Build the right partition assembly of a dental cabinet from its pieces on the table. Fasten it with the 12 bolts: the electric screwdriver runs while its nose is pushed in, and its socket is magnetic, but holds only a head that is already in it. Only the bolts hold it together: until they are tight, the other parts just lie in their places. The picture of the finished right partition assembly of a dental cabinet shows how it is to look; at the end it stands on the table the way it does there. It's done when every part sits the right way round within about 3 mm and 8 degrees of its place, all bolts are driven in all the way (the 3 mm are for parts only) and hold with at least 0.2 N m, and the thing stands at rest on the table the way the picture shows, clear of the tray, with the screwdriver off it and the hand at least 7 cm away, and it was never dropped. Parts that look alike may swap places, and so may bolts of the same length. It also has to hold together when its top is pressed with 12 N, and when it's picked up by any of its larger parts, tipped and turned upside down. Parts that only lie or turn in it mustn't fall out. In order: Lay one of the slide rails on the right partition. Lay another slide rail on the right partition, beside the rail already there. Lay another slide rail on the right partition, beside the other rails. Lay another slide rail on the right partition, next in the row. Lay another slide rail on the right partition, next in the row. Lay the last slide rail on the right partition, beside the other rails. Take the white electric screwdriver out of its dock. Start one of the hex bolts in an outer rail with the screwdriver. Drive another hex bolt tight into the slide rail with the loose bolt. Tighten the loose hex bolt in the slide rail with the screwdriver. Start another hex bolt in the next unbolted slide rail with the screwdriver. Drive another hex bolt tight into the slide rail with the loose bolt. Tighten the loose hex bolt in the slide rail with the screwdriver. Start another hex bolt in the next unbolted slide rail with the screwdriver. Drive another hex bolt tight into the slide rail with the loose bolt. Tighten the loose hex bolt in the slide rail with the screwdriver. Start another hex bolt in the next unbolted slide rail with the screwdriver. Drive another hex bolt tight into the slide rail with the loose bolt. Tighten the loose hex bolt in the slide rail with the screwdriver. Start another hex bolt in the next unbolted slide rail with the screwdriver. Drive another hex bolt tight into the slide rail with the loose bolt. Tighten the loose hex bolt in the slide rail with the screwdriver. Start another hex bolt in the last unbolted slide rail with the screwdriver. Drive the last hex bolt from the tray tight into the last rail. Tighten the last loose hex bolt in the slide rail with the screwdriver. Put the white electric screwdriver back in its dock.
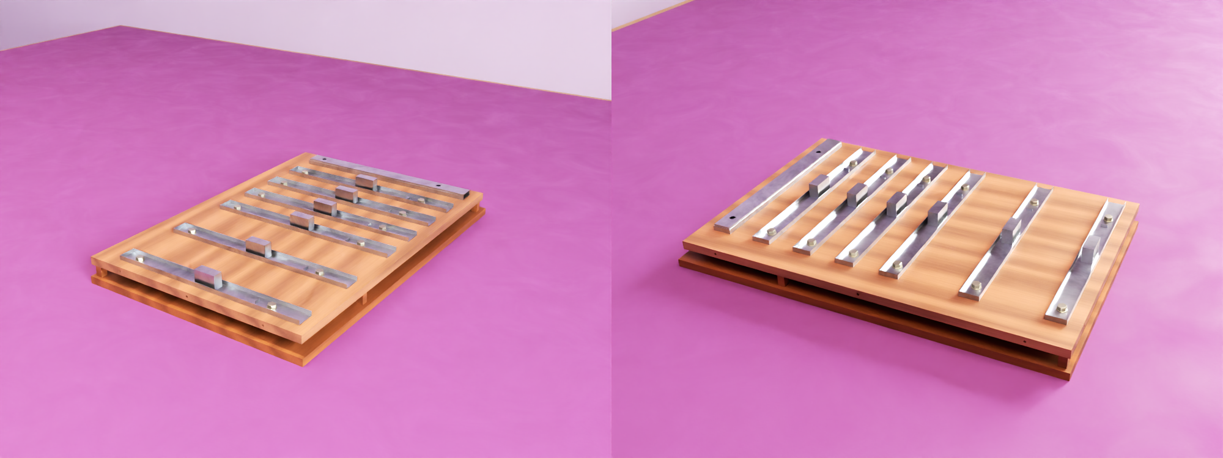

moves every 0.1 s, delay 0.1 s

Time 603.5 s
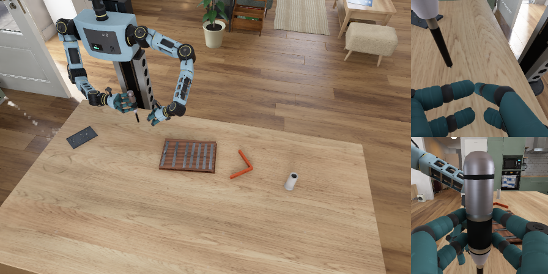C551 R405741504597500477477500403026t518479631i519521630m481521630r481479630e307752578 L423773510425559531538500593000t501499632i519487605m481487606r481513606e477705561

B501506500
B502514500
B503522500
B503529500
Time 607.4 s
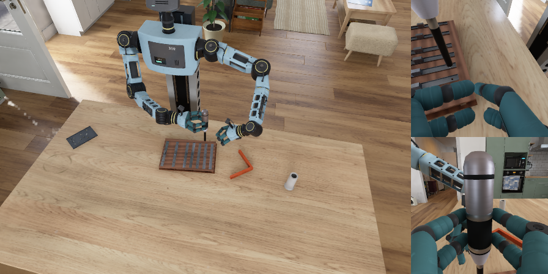C551 R500741470597500477477500403026t518479631i519521630m481521630r481479630e402752544 L518773476426559531538500593000t501499632i519487605m481487606r481513606e572705526

hold
hold
hold
hold
hold
hold
Rt500520492
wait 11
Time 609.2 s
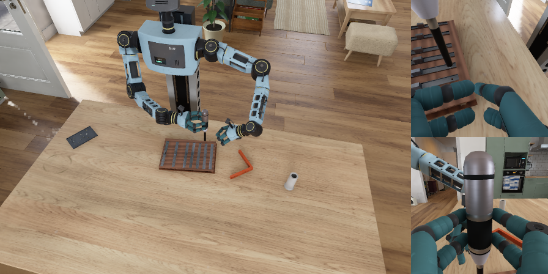C551 R500741470597500477477500403026t518479631i519521630m481521630r481479630e402752544 L518773476426559531538500593000t501499632i519487605m481487606r481513606e572705526

hold
hold
hold
hold
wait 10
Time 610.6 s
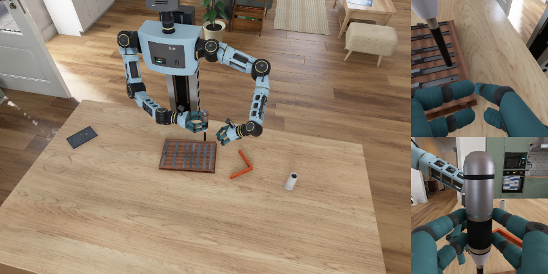C551 R500741470597500477477500403026t518479631i519521630m481521630r481479630e402752544 L518773476426559531538500593000t501499632i519487605m481487606r481513606e572705526

hold
Ri500469485
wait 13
R500501500 L500500501
R503506498 L500502500
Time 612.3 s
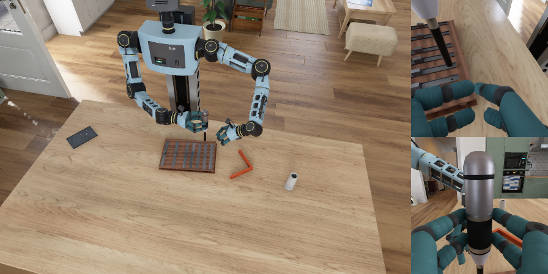C551 R500741470597500477477500403026t518479631i519521630m481521630r481479630e402752544 L518773475426559531538500593000t501499632i519487605m481487606r481513606e572705526

R504511496 L501505500
R503512498 L501508499
R501510499e501498497 L502509498
R500507501 L501509498
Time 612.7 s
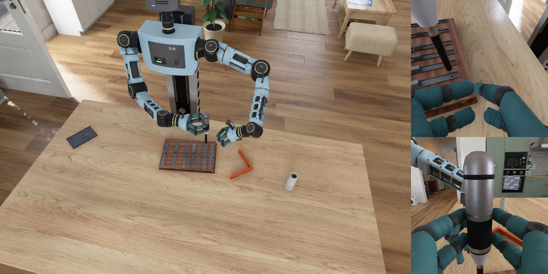C551 R502744469597500477477500403026t518479631i519521630m481521630r481479630e404751544 L518775475425559531538500593000t501499632i519487605m481487606r481513606e571705525

R499505501e496497496 L501509499
R499503501 L501508499
R499502501 L501505500
hold
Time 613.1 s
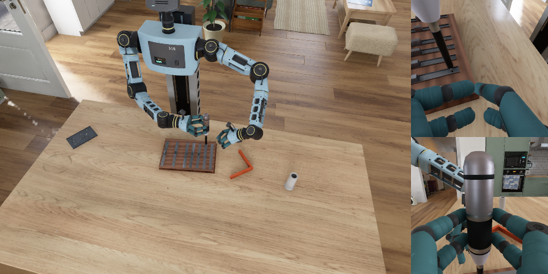C551 R502747468597500477477500403026t518479631i519521630m481521630r481479630e403751543 L519778474425559531538500593000t501499632i519487605m481487606r481513606e570707524

L500500501
hold
hold
hold
hold
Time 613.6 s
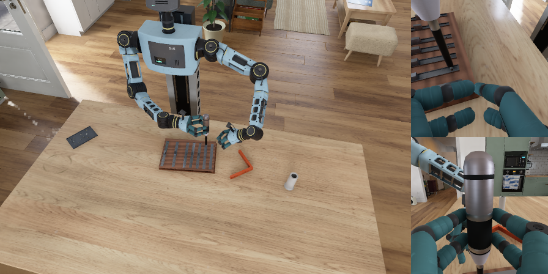C551 R502747468597500477477500403026t518479631i519521630m481521630r481479630e403751543 L519779474426559531538500592000t501499632i519487605m481487606r481513606e570708523

hold
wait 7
R499500501
R499501501
R499502501
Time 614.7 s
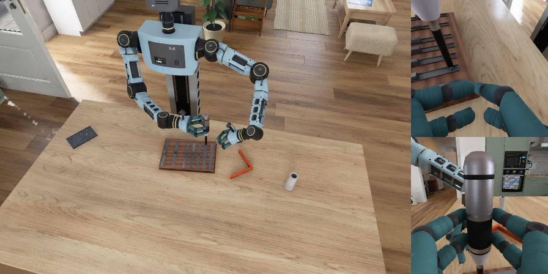C551 R502747468597500477477500403026t518479631i519521630m481521630r481479630e403751543 L519779474426559531538500593000t501499632i519487605m481487606r481513606e570707523

R499501502
R499501502
R499501502
R499501501
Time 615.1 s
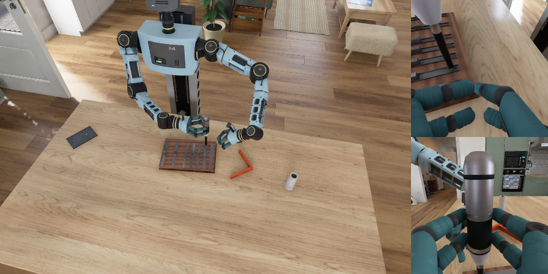C551 R502748468597500477477500403026t518479631i519521630m481521630r481479630e403751543 L519779474426559531538500593000t501499632i519487605m481487606r481513606e570707523

R499501501
hold
R499500502
R499500502
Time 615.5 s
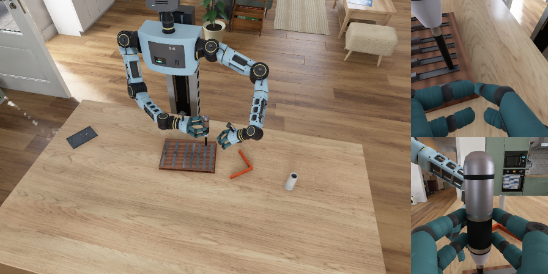C551 R502749468597500477477500403026t518479631i519521630m481521630r481479630e404751543 L519779474426559531538500593000t501499632i519487605m481487606r481513606e570707523

hold
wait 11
R500499501
hold
hold
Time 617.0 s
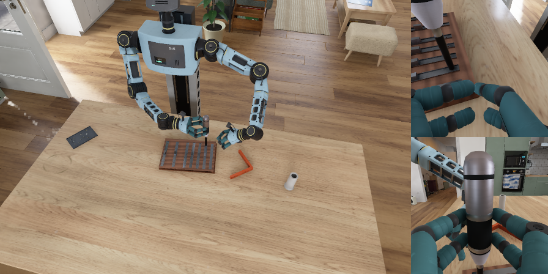C551 R502749468597500477477500403026t518479631i519521630m481521630r481479630e404751544 L519779474426559531538500593000t501499632i519487605m481487606r481513606e570707523

R499500502
hold
hold
hold
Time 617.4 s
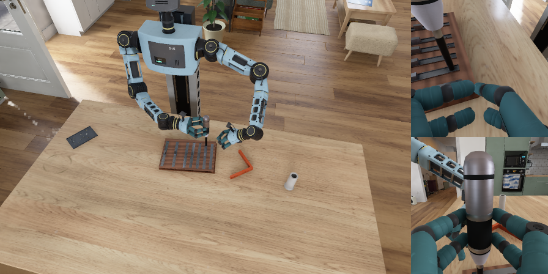C551 R502750468597500477477500403026t518479631i519521630m481521630r481479630e404751544 L519779474426559531538500593000t501499632i519487605m481487606r481513606e570707523

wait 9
R499499501
R499500501
R499501501
R499502501
R499503501
hold
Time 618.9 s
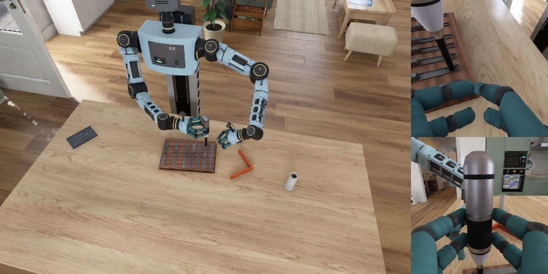C551 R502750468597500477477500403026t518479631i519521630m481521630r481479630e404751544 L519779474426559531538500593000t501499632i519487605m481487606r481513606e570707523

R500503501
hold
hold
hold
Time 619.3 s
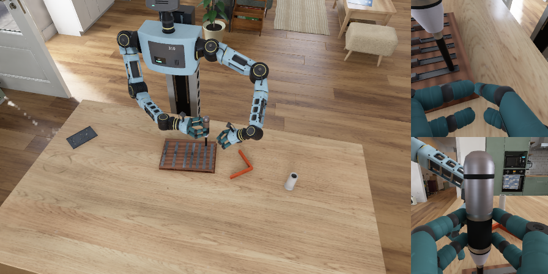C551 R502750468597499477477500403026t518479631i519521630m481521630r481479630e404751544 L519779474426559531538500592000t501499632i519487605m481487606r481513606e570708523

hold
hold
hold
hold
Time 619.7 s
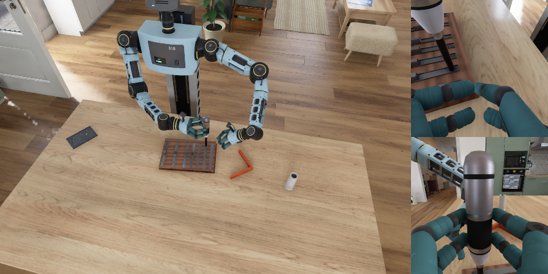C551 R502750468597500477477500403026t518479631i519521630m481521630r481479630e404751544 L519779474426559531538500592000t501499632i519487605m481487606r481513606e570708523

hold
hold
hold
hold
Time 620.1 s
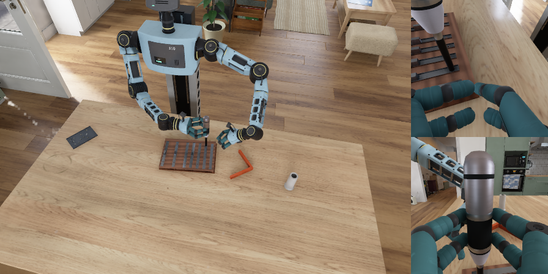C551 R502750468597500477477500403026t518479631i519521630m481521630r481479630e404751544 L519779474426559531538500593000t501499632i519487605m481487606r481513606e570708523

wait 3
R499501502
R499500502
R499498501
R499498501
hold
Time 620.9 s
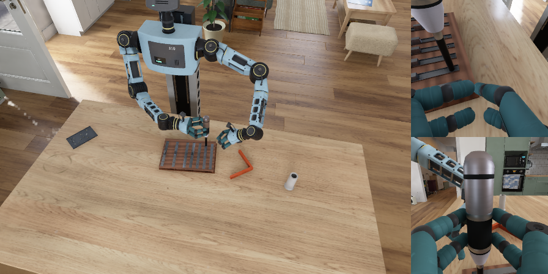C551 R502750468597500477477500403026t518479631i519521630m481521630r481479630e404751544 L519779474426559531538500593000t501499632i519487605m481487606r481513606e570708523

hold
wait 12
R500499504498500500500
R501499508494500501500
R502499514490500502500
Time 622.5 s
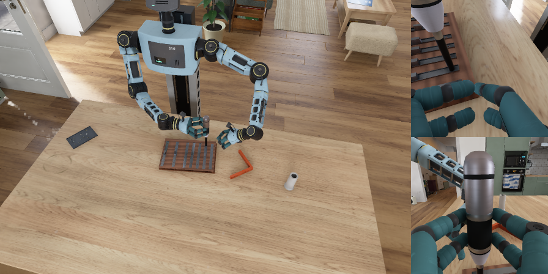C551 R502750468597500477477500403026t518479631i519521630m481521630r481479630e404751544 L519779474426559531538500593000t501499632i519487605m481487606r481513606e570708523

R502500518487500503500
R503501520484500503500
R503502521483500503500
R503503522483500503500
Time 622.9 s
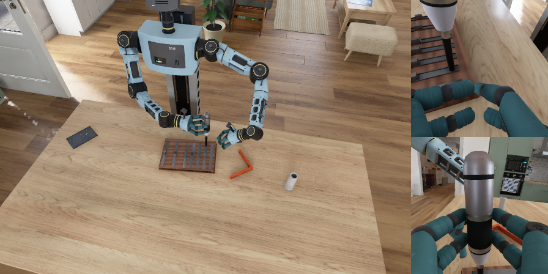C551 R503750473597500477477486404026t518479631i519521630m481521630r481479630e403753547 L519779474426559531538500592000t501499632i519487605m481487606r481513606e570708523

R503504522483500504500
R504504520484500504500
R503503518486499503500
R502499515490499502500
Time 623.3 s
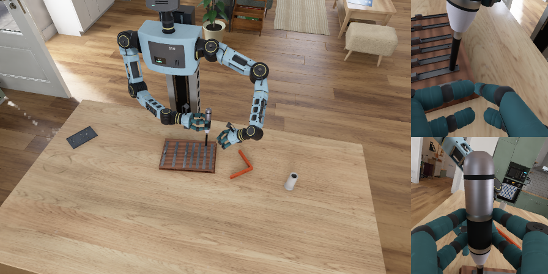C551 R504752480597499477478466409026t518479631i519521630m481521630r481479630e402756552 L519779474426559531538500592000t501499632i519487605m481487606r481513606e570708523

R501493511
R501487508
R500483507499500500500i499469485
R500483506i499469485
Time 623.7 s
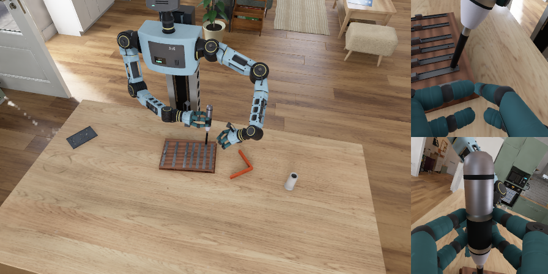C551 R505751484597499477479458412026t518479631i519521630m481521630r481479630e401757553 L519779474426559531538500592000t501499632i519487605m481487606r481513606e570708523

Ri499469485r499531484
Ri499469485r499531484
Ri499469485r499531484
Ri499469485
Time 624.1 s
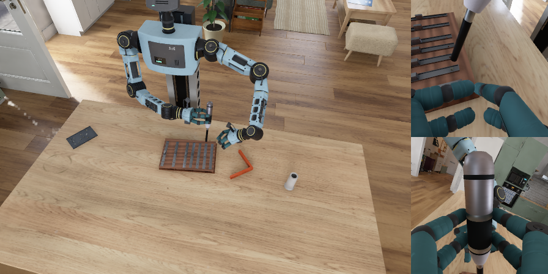C551 R505747485597499477479458412026t518479631i519521630m481521630r481479630e399757553 L519779474426559531538500593000t501499632i519487605m481487606r481513606e570708523

Ri499469485
Ri499469485r499531484
Ri499469485r499531484
Ri499469485r499531484
Ri499469485r499531484
Ri499469485r499531484
Ri499469485r499531484
Ri499469485r499531484
Ri499469485r499531484
Ri499469485r499531484
Ri499469485r499531484
Ri499469485m499468484r499531484
Ri499469485m499468484r499531484
Ri499469485m499468484r499531484
Rt501520493i499469485m499468484r499531484
Ri499469485m499468484r499531484
Ri499469485m499468484r499531484
Ri499469485m499468484
Ri499469485m499468484
Ri499469485m499468484
Ri499469485m499468484
Ri499469485m499468484
Ri499469485
hold
hold
hold
hold
hold
hold
hold
hold
hold
hold
hold
hold
hold
hold
hold
hold
hold
hold
hold
hold
hold
hold
hold
Rt500520493
hold
hold
hold
hold
hold
hold
hold
hold
hold
hold
hold
hold
hold
hold
hold
hold
hold
hold
Rt500520492
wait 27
R497496499501501499500 L499496501
R493492496504502499500 L499492502
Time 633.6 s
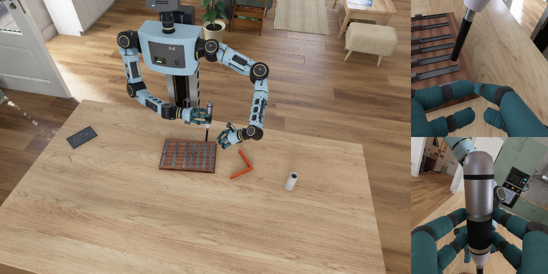C551 R505747485597499477479458412026t518479631i519521630m481521630r481479630e399757553 L519779474426559531538500593000t501499632i519487605m481487606r481513606e570708523

R481489490509504497500e487499496 L494487502500498499500
R468488483516506495500 L487484502501496497500
R455490479520508494500 L473482501503491495500
R446492477522509493500 L458482502505487493500
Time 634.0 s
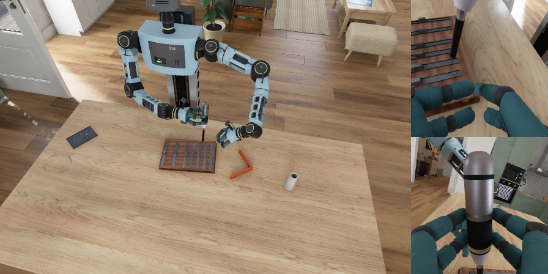C551 R498744481596499472473470409026t518479631i519521630m481521630r481479630e396757552 L517775474426561529535498594000t501499632i519487605m481487606r481513606e571706525

R441494477521509493500 L446482503506484492500
R439496478520509493500 L439483504506484491500
R438498479519508494500 L436485505506484492500
R437499480518508494500 L435488505505485493500
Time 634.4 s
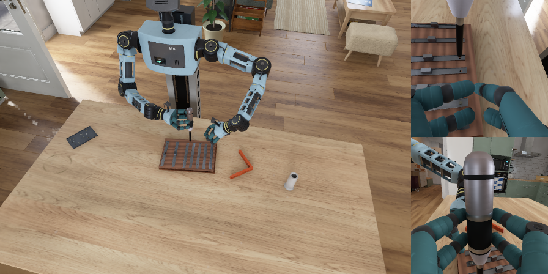C551 R479742473593500462462495408026t518479631i519521630m481521630r481479630e386757554 L500770474428566521519489598000t501499632i519487605m481487606r481513606e572703527

R437501481517507495500 L435490505504486494500
R437503482517507495500 L436493504504487494500
R437504483516507495500 L437494504504488494500e482507473
R436504484516507495500 L438496504504488494500
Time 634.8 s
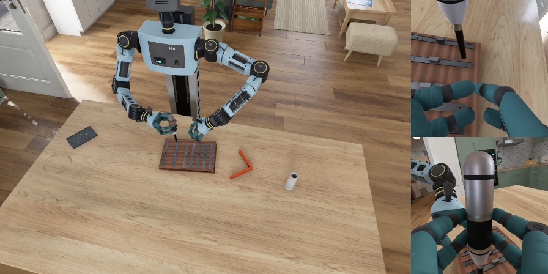C551 R458743465589503455455516412026t518479631i519521630m481521630r481479630e376756557 L479768475431571514502483599000t501499632i519487605m481487606r481513606e570705522

R436505485516507495500 L439497504503489495500
R436506485516507495500e474492505 L440498504503489495500
R436508485515507495500 L439498504503489495500e465505463
R436509485515507495500 L439499504503488494500
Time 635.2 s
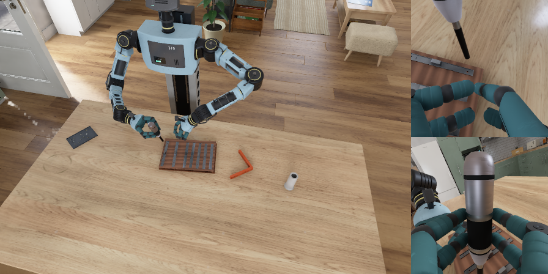C551 R437746460586507449450534421026t518479631i519521630m481521630r481479630e367753560 L459767475435575509489479597000t501499632i519487605m481487606r481513606e562708512

R436509486515507495500 L439501503503488494500
R436510487516507495500 L438502503503488494500
R437511488516507495500 L436504504504488494500
R437512488516507496500 L434504504504488493500
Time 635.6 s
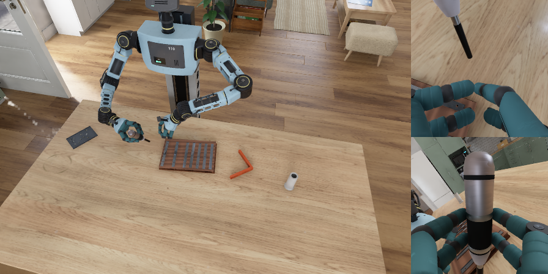C551 R415750454582512444447551432026t519479631i519521630m481521630r481479630e360750561 L439768476439579504474476594000t501499632i519487605m481487606r481513606e548709500

R438513488516507496500 L432506504504487493500e430503474
R438514488517507495500 L432508504504486493500
R438516488518508495500 L432511504504485493500
R439517489519508495500 L433513504504485492500
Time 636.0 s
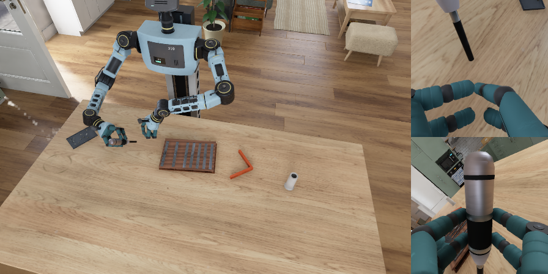C551 R394755450579519441445565448026t519479631i519521630m481521630r481479630e356746560 L417771477446584501459473587000t501499632i519487605m481487606r481513606e526711491

R441520490519508495500 L435516503504484492500e420505502
R443522491520509494500 L438519503504483491500
R450522492519509495500 L447520503504484492500
R460519494517508496500 L458520504504485492500
